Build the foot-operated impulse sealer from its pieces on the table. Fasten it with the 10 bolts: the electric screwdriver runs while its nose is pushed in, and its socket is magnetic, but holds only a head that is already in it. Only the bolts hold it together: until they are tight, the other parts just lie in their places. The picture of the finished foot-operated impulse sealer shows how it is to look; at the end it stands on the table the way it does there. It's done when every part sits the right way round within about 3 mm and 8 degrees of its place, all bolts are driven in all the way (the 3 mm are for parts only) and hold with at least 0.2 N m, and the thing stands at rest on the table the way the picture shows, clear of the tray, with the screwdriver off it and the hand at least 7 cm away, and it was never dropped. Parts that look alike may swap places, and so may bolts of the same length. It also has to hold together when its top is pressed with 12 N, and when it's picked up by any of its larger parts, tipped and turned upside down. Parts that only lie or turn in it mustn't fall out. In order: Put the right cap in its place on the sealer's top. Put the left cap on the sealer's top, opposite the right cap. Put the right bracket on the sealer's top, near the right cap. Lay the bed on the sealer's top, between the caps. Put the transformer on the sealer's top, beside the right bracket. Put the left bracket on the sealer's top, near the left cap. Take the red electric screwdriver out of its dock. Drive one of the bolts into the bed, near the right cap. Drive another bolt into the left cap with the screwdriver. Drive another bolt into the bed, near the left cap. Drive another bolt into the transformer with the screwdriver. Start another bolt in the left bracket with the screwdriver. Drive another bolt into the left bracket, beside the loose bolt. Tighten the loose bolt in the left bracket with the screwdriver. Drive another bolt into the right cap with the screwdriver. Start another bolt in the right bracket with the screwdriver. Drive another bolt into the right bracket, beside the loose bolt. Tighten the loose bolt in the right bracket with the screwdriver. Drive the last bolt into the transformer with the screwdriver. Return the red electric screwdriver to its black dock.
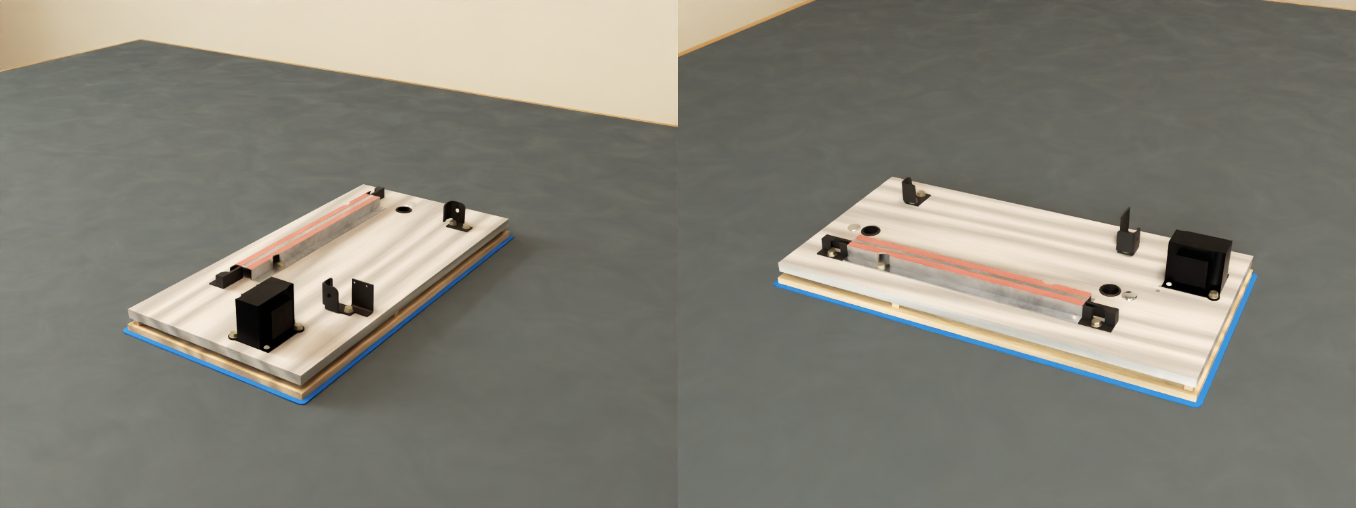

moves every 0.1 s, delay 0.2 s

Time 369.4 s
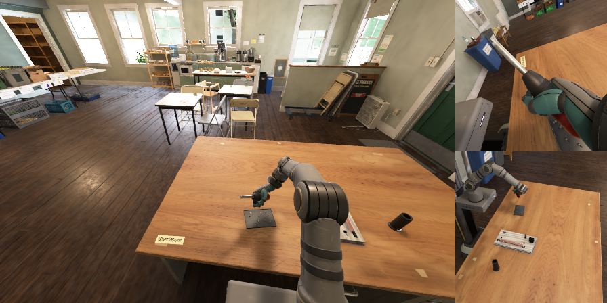C536 R534638340481546414422547542000t530555586i516529562m505528561e552570303

R500513493477528486500
R500513492477528486500
R500513491477528486500
R500513491477528487500
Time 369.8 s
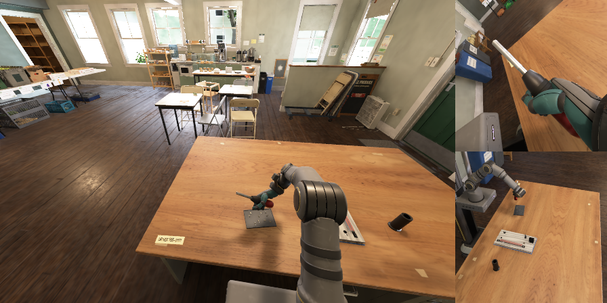C536 R533642338461529413444567548000t531555585i516529562m505528561e552570303

R500513491477528487500
R500514491477528487500m499511484
R500514491477528487500
R500515491477528486500
